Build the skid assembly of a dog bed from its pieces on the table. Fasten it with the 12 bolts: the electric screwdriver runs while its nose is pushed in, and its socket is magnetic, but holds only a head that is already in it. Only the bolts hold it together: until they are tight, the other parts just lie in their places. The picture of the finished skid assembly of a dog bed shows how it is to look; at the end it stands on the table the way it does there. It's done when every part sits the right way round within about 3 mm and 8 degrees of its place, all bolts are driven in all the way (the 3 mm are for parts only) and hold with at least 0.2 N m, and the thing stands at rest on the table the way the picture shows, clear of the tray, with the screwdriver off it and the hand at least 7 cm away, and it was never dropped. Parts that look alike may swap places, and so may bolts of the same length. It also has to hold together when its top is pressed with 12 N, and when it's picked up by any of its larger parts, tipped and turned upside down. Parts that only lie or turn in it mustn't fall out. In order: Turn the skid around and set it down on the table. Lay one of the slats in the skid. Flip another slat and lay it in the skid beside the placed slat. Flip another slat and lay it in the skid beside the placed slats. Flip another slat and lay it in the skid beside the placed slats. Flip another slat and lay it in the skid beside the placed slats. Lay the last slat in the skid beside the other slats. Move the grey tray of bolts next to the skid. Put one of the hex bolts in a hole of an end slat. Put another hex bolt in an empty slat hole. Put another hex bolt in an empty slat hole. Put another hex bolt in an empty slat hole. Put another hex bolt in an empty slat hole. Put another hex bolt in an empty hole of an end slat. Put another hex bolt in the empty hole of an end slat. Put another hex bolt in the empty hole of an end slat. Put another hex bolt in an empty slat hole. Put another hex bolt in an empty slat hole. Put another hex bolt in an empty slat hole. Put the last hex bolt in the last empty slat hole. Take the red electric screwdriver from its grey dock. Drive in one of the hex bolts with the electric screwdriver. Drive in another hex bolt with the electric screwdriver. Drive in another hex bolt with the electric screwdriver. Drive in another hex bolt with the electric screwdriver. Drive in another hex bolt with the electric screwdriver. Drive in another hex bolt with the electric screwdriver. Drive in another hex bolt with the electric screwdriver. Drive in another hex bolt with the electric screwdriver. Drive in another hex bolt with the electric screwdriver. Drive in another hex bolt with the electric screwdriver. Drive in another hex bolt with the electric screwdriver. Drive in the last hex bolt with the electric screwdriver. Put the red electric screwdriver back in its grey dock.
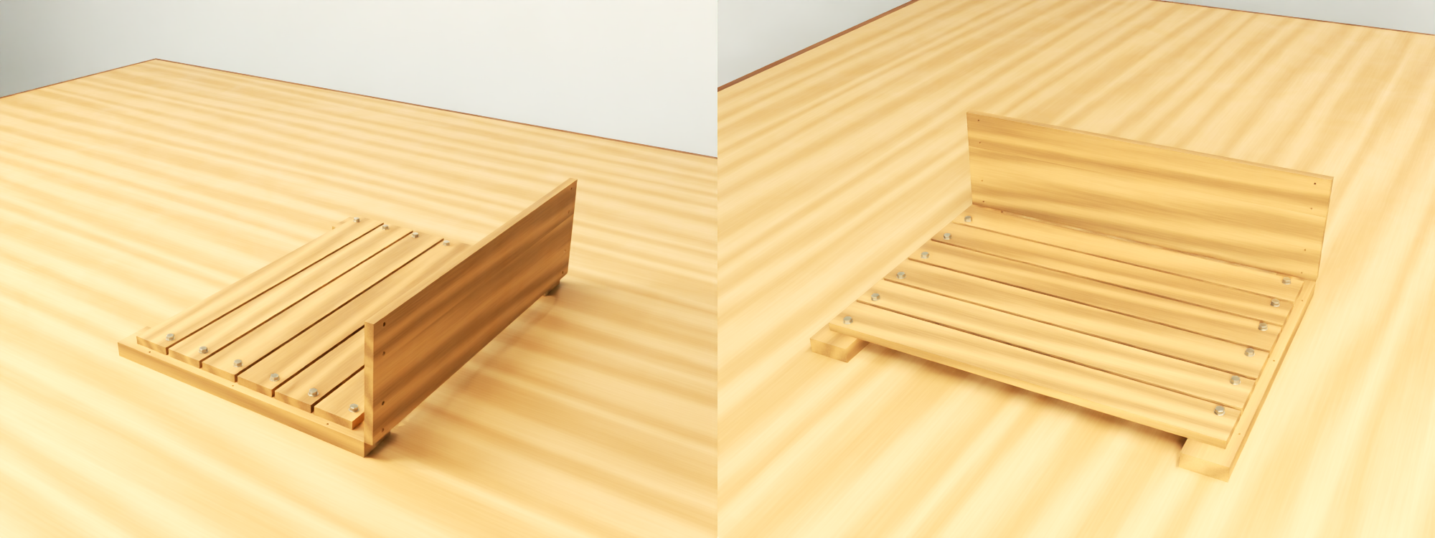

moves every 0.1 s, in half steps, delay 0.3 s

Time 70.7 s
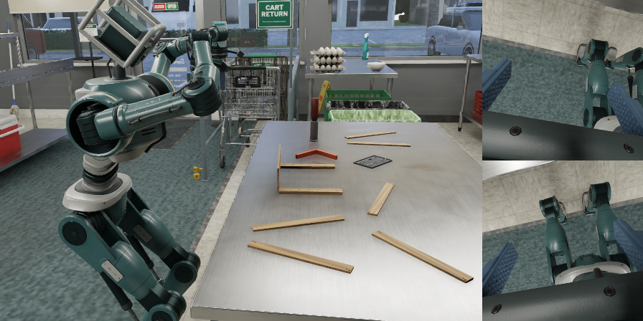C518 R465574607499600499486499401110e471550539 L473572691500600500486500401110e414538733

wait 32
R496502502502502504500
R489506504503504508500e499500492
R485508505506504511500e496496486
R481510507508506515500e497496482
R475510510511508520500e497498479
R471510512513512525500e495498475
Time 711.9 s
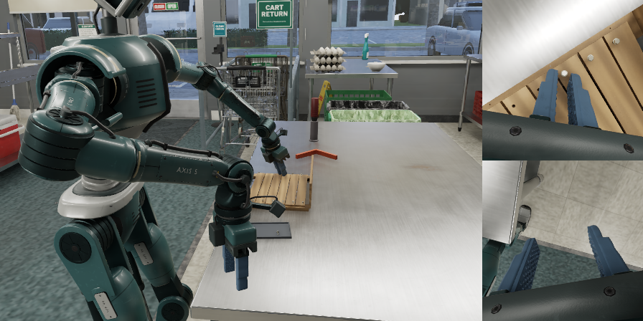C518 R493622440500600499538499408056e433541401 L534651664532592524560500420013e459553659

L495476448486484517504
L493486428482478521500
L491492418482478521500e529504485
L489496414480478520500
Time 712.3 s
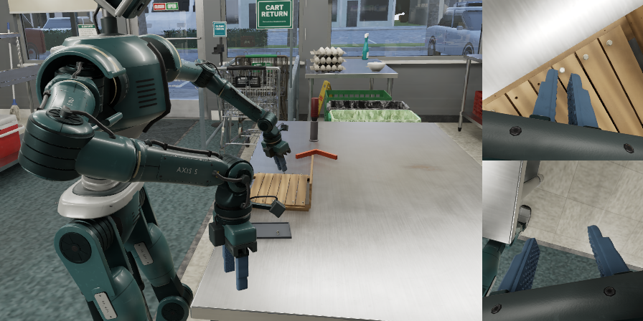C518 R493622440500600499538499408056e433541401 L534645661525595521564500423014e459550660

L491496413479478519500
L491498413477478517500
L489500414477478517500
L488500416476480516500
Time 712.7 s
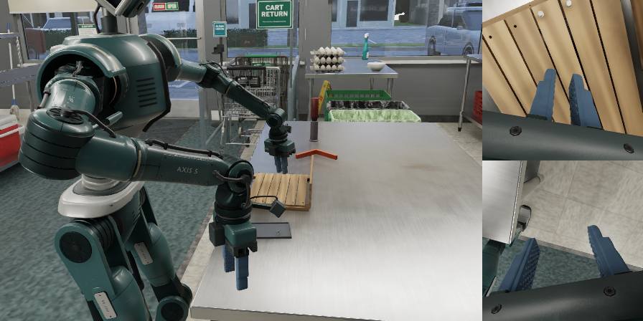C518 R493622440500600499538499408056e434541401 L532643643507599509576500435017e465552656

L489498414477480514500
L491498413475478513500
L491498413474478512504e516510487
L489498414474478512500
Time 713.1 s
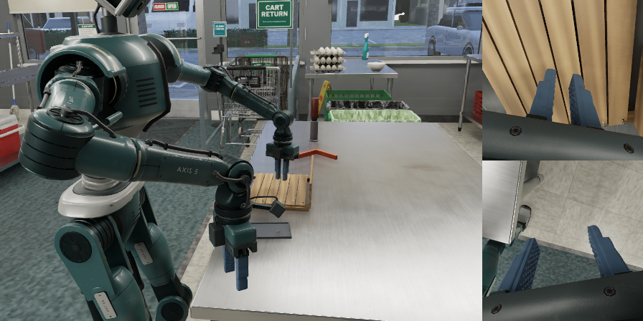C518 R493622440500600499538499408056e434541401 L529643624494599491586500448017e469556653

L491496413474478512500
L491498413474478509500
L491500413472480508500
L491498416474480506500
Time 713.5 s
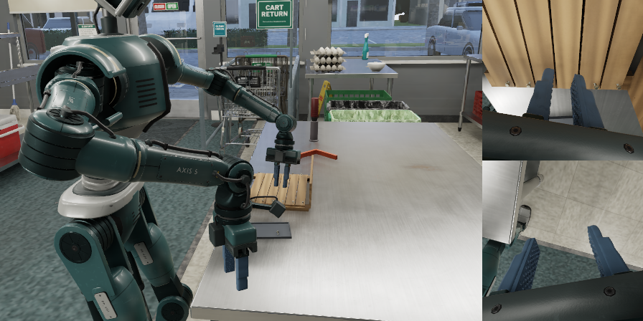C518 R493622440500600499538499408056e433541401 L527642604488595471593501464021e472558650

L489498414472478505500
L489498414472478505500
L487500415472478505500e497520492
L489500414472478502500
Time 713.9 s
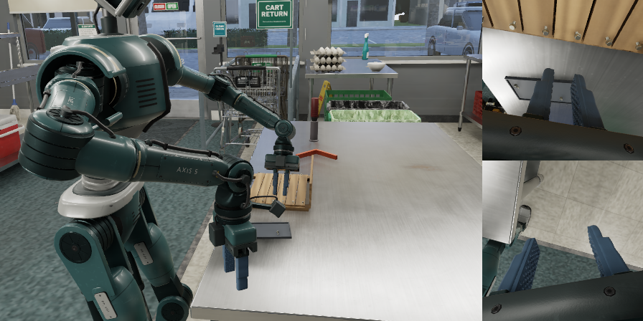C518 R493622440500600499538499408056e433541401 L525642585489586451598501479021e472563648

L490500417472478499504
L491508424472480499500
L492522433474480499500
L497534458483484498497
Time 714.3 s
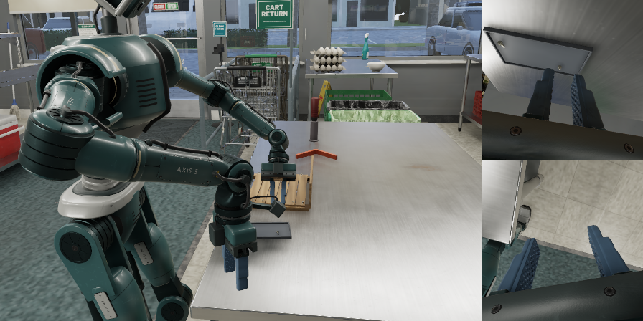C518 R493622440500600499538499408056e433541401 L523642566497573432600501496021e471569646

L499542483490492499500
L501530498
L499512502
hold
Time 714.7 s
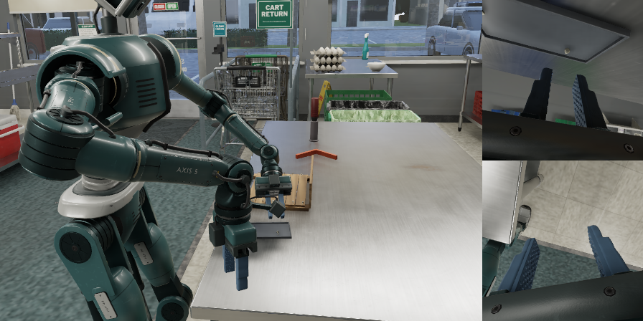C518 R493622440500600499538499408056e433541401 L521647554507562422600501509022e468578641

L500500500500500500500
L500500500
hold
hold
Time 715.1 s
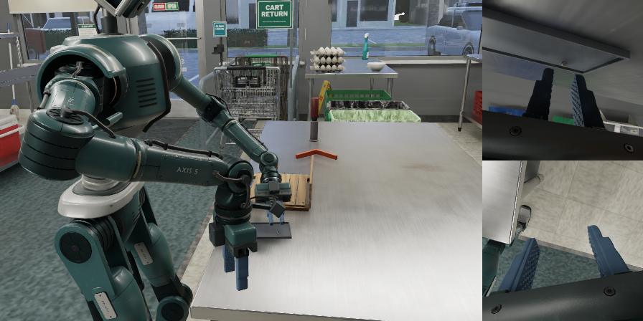C518 R493622440500600499538499408056e433541401 L521650554507561421600501509022e467579641

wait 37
L500500500500500500494
L501504493
L503508481500502500492
L504510477
L503512481500502500500
L502514489
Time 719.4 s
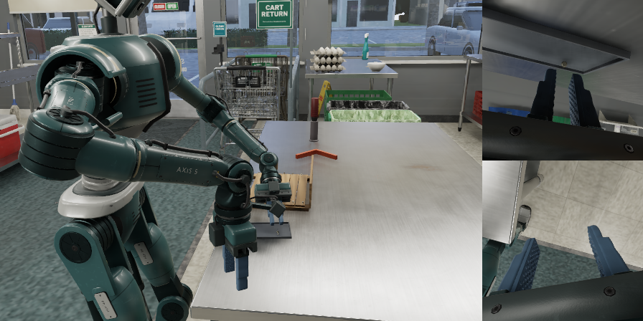C518 R493622440500600499538499408056e433541401 L521651553507561421600501509012e468580639

L501512496
L501508498
L498506499
hold
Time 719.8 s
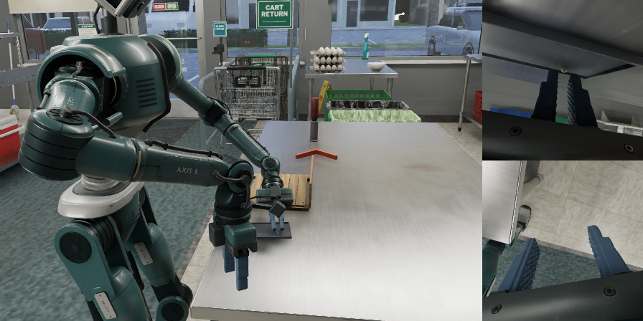C518 R493622440500600499538499408056e433541401 L522653550506561421600501508012e469583636

hold
hold
hold
hold
